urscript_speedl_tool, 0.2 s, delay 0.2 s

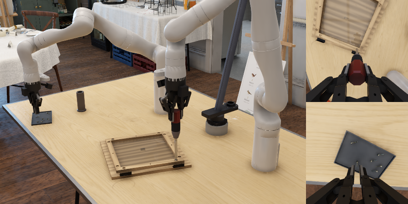R -588 770 1845, 0 100 0, 63 0 -78, 12. L 73 604 1375, 1 100 -1, 80 0 59, 32. Camera 821, -1 37 93, 100 2 0

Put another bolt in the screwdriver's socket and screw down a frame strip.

speedl(in_tool([0.000, 0.000, 0.000, 0.00, 0.00, 0.00]), a=5) # right
rq_move(220) # right
speedl(in_tool([0.006, 0.001, 0.003, 0.00, 0.00, 0.00]), a=5) # left
rq_move(188) # left
